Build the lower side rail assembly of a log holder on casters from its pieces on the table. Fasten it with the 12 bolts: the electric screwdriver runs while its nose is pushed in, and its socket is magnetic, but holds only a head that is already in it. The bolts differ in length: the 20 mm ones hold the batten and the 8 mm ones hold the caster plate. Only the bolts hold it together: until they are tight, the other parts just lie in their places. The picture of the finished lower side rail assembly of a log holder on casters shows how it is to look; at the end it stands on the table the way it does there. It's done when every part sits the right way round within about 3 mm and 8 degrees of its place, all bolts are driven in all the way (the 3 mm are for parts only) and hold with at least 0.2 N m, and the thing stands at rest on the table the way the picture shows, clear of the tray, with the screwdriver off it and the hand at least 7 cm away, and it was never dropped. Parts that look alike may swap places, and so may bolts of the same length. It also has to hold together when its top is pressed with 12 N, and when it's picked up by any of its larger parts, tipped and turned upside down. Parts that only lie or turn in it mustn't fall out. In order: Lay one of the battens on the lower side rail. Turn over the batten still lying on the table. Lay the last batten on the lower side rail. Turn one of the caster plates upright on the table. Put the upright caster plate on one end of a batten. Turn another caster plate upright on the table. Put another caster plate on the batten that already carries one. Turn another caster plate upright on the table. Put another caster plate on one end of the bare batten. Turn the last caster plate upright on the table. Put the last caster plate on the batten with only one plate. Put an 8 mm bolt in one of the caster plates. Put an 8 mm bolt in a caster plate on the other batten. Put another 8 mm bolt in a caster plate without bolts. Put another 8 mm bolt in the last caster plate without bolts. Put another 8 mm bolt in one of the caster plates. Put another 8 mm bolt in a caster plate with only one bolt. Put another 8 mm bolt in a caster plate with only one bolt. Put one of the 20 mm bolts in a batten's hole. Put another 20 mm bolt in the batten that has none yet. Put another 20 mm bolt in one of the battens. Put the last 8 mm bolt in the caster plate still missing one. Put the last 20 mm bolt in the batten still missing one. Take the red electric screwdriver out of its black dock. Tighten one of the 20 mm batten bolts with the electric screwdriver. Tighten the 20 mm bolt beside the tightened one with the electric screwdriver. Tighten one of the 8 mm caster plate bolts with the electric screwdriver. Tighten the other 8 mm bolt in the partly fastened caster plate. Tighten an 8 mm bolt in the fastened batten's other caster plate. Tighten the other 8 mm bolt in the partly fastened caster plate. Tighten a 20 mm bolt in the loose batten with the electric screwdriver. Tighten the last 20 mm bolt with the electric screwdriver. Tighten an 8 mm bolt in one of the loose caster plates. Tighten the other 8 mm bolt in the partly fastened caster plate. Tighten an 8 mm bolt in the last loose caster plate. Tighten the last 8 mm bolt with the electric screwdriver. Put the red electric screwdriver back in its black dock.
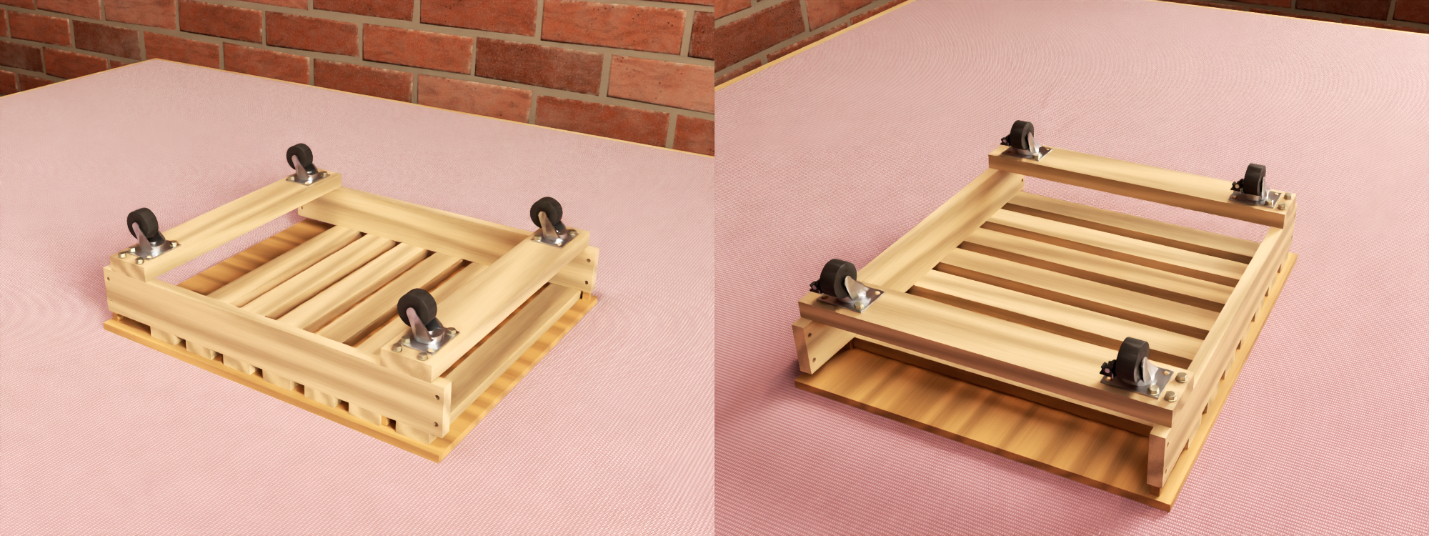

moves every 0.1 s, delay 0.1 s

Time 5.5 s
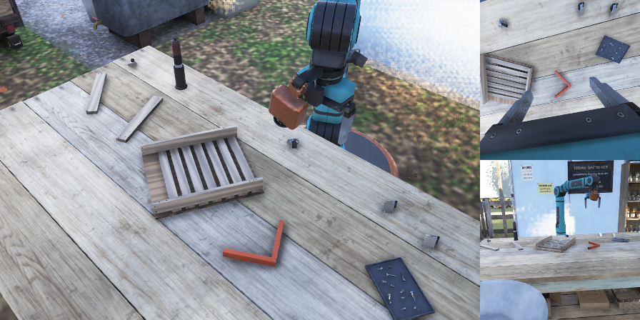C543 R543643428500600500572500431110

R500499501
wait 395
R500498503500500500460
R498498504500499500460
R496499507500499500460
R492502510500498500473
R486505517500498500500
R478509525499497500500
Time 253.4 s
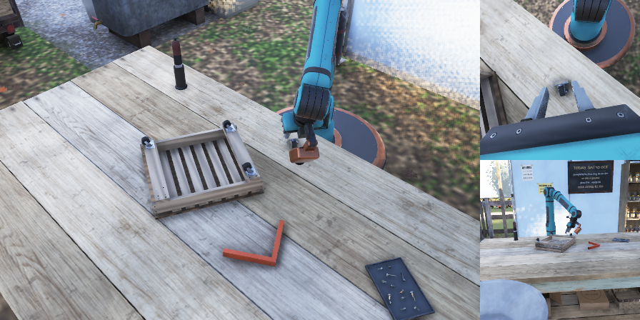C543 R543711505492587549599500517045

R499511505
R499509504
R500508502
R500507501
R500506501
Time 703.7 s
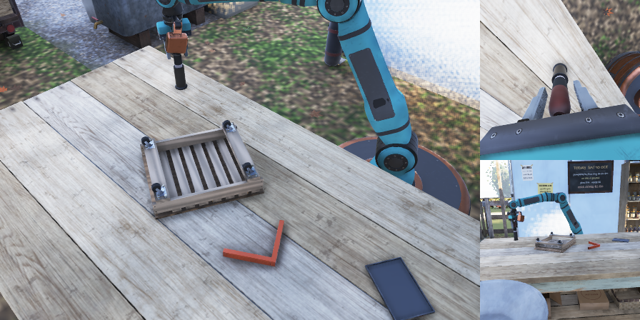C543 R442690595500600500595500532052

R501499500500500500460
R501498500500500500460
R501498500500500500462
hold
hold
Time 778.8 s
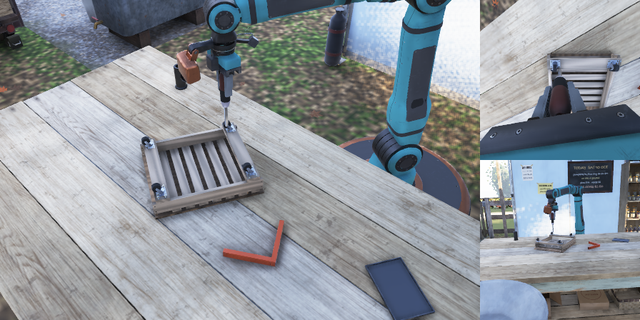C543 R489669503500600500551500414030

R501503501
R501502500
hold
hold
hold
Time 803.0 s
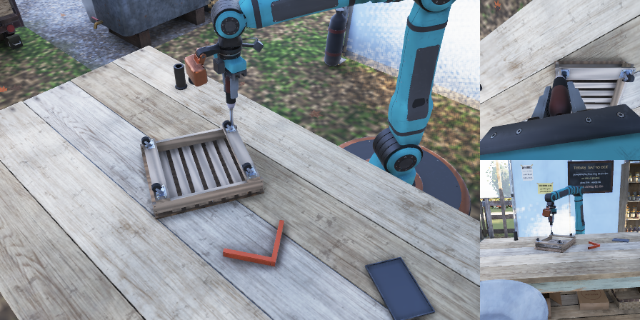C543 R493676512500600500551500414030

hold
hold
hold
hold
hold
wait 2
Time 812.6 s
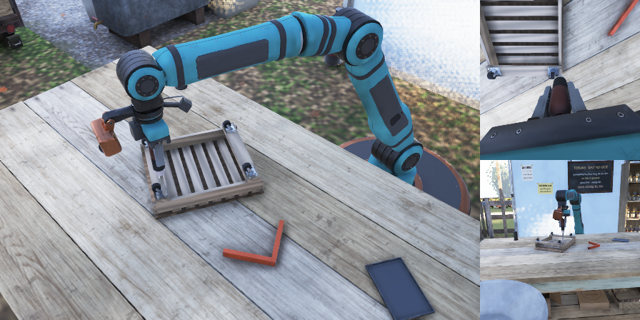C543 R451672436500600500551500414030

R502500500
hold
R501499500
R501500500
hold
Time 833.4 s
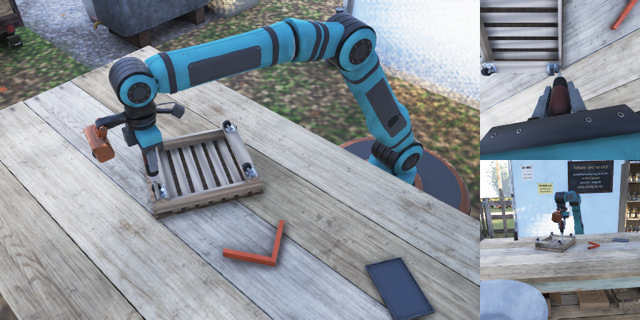C543 R446675435500600500551500414030

hold
R501503500
hold
hold
hold
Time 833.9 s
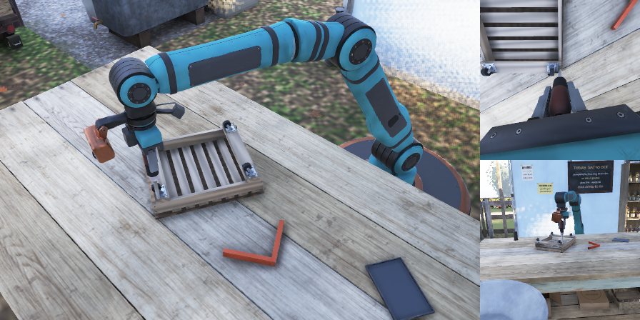C543 R446675435500600500551500414030

hold
hold
hold
hold
hold
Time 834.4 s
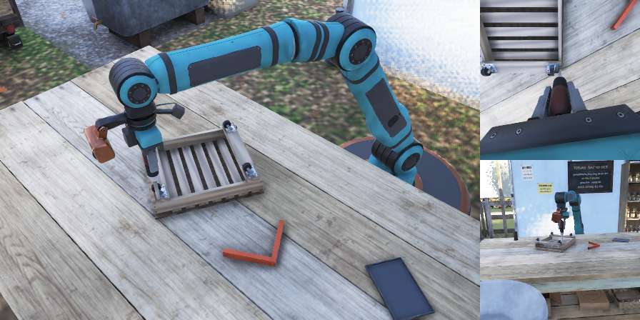C543 R446675435500600500551500414030

hold
hold
hold
R501502500
R501503500
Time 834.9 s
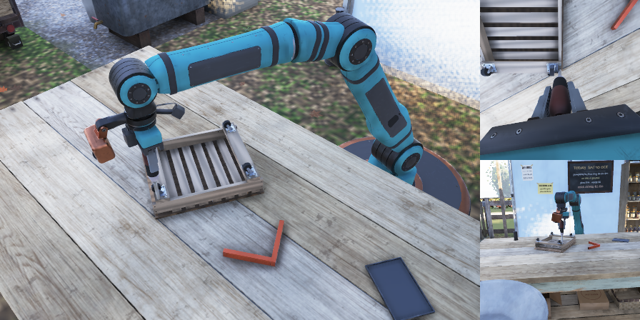C543 R446675435500600500551500414030

hold
hold
hold
R501503500
hold
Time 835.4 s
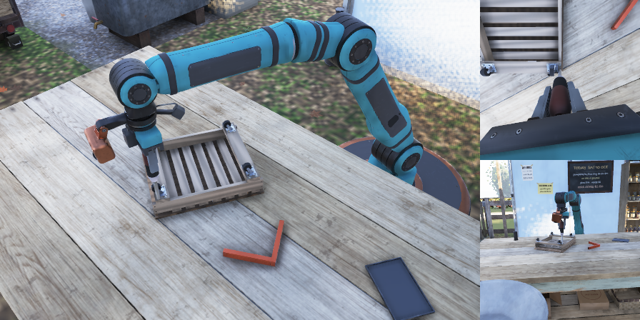C543 R446675435500600500551500414030

R501503500
hold
hold
R501503500
hold
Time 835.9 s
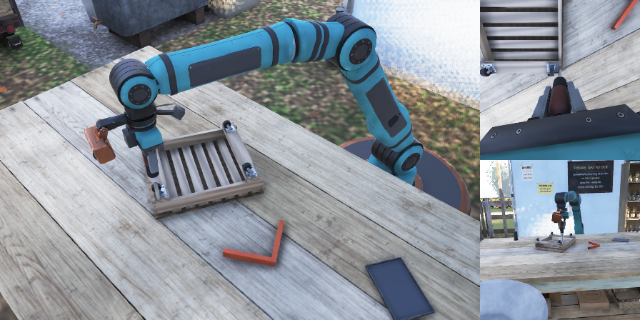C543 R446676435500600500551500414030

R501503500
hold
R501503500
hold
hold
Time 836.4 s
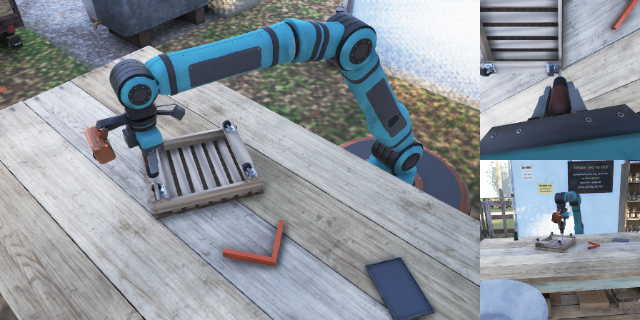C543 R446676435500600500552500415030

R501503500
hold
hold
hold
hold
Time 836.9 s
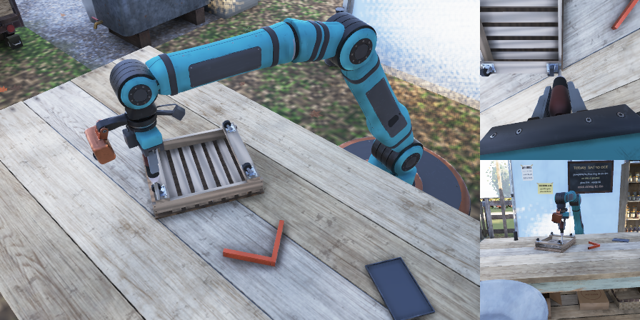C543 R446676435500600500551500414030

hold
R501504500
hold
R501503500
hold
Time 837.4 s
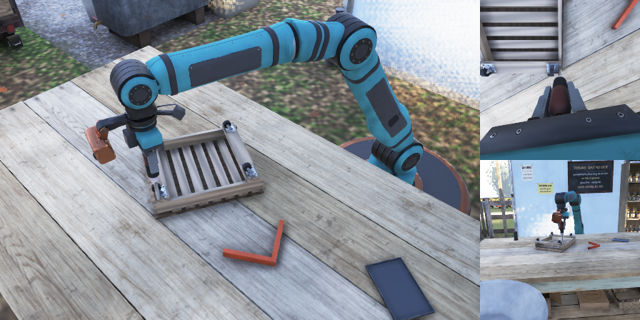C543 R446676435500600500551500414030

hold
hold
R501504500
hold
hold
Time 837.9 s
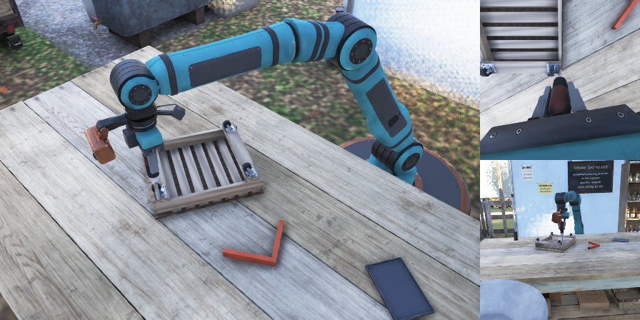C543 R446676435500600500551500414030

hold
hold
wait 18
R501503500
R501500500
R501496500
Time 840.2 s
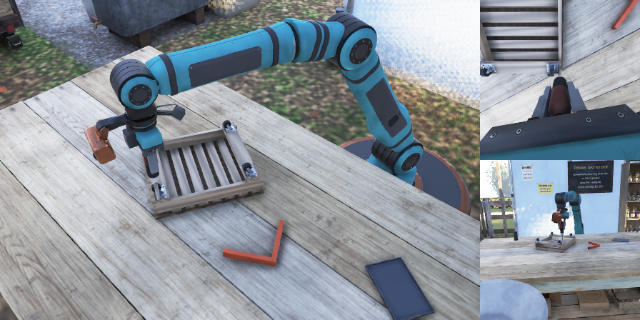C543 R446676435500600500551500414030

R501491500
R501483500
R502471500
R501465501
R498474502
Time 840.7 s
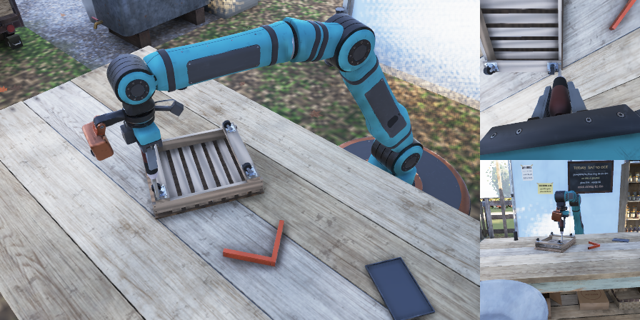C543 R446669434500600500551500414030

R495490503
R496504503
R499509502
R501510501
R502507501
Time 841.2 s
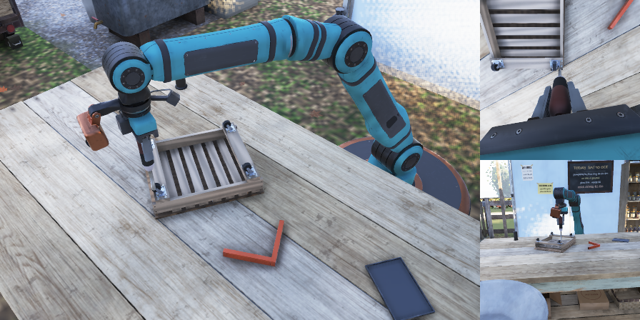C543 R444668436500600500551500414030

R501505501
R501503500
R501502500
hold
hold
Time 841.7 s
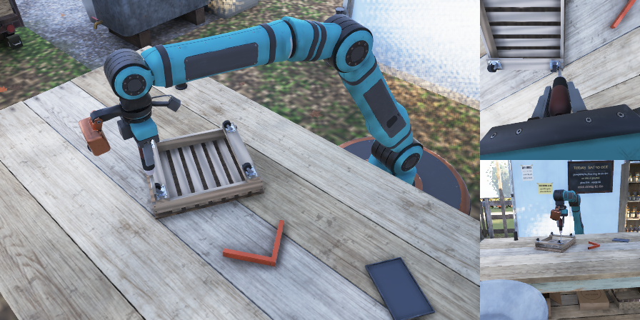C543 R444671436500600500551500414030

hold
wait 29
R502499501
R503500502
R504501503
R504501504
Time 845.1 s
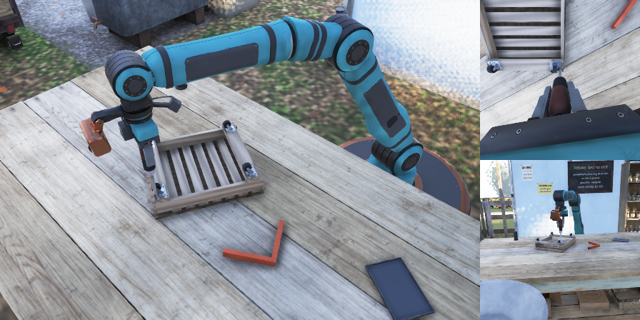C543 R445672436500600500551500414030

R504500503
R503500502
R502500501
hold
R501500500
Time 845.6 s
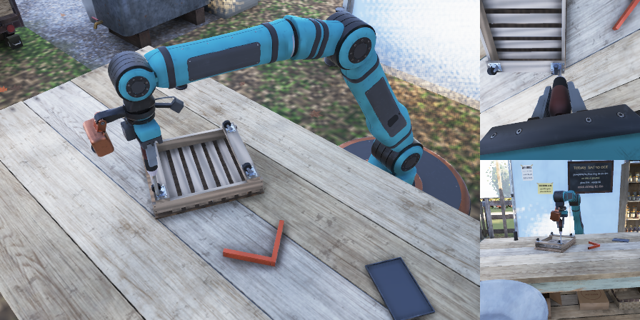C543 R445673437500600500551500414030

hold
R502500500
hold
hold
R501499500
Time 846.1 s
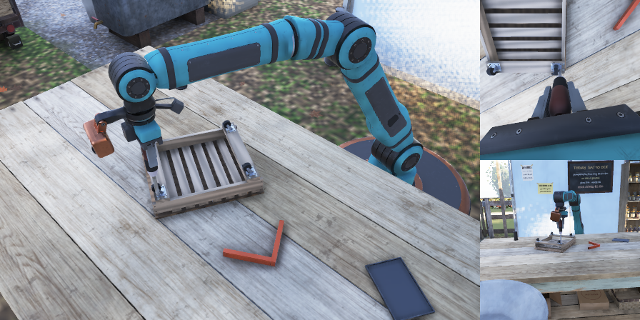C543 R445673437500600500551500414030

hold
hold
hold
hold
hold
hold
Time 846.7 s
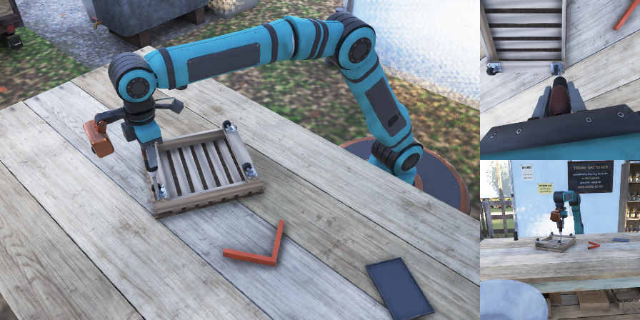C543 R445673437500600500551500414030

hold
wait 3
R501500500
R501501500
R501502500
hold
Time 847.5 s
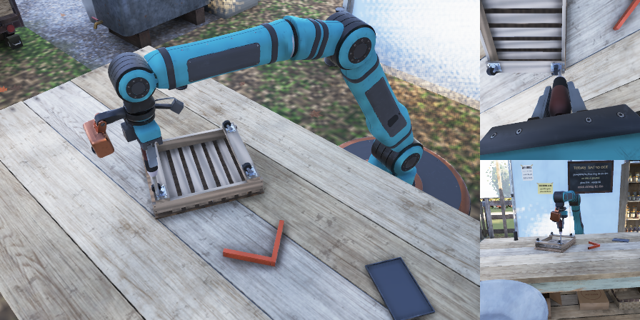C543 R445674437500600500551500414030

R501502500
hold
R501502500
R502502500
hold
